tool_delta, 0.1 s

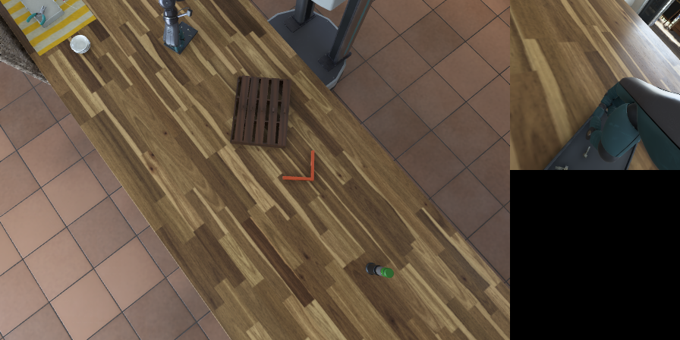R -365 1420 896, 19 97 11, -31 17 -94, 0, tips 18 43 103, 20 54 102, 7 33 76, -8 30 69, -17 31 61. Base. Camera 1434, -2 98 21, 100 2 0

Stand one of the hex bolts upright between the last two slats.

R520511495499500507500t500501499i500499499m500500500r500500499l501500501
